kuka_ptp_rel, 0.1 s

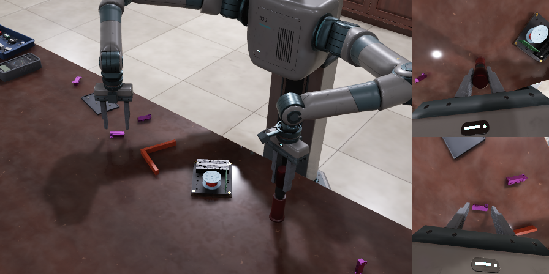R joints 105 46 -124 97 -82 66 6, 623 -333 43, 0 0 -100, -64 77 0, 65. L joints 109 54 -113 103 -81 80 32, 599 352 141, 1 0 -100, -23 -97 -1, 37. Torso joints 616. Base. Camera 1709 943 1217, -63 -50 -60, -63 77 2

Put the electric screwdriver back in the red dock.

R: PTP_REL {A1 -0.20, A2 -0.08, A3 0.00, A4 -0.20, A5 -0.04, A6 -0.12, A7 -0.08}
L: GRIP(58.8)
